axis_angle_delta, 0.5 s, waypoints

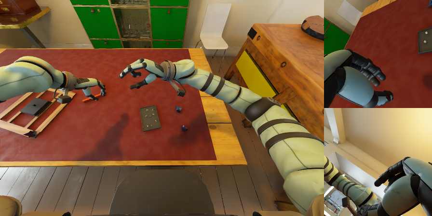R 410 100 316, -36 87 -33, -10 32 94, 24, tips 13 14 104, 13 65 106, 5 37 62. L 472 274 171, 0 0 -100, -82 57 0, 19, tips 13 -23 105, 18 -55 105, 4 -56 105. Base. Head 0 46. Camera 169 1 540, 55 0 -84, 0 -100 0

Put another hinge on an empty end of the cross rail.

right position: 11.0 -1.0 -2.0; rotation: 0.01 0.53 -0.85 40.9; gripper: 2.5; thumb: 0.0 0.0 0.0; index: 0.0 -0.1 0.0; middle: 0.0 0.0 0.0
left position: 0.1 -0.1 -0.1; thumb: 0.0 0.0 0.0
base: 0.0 0.0 0.0
head: -0.1 0.0
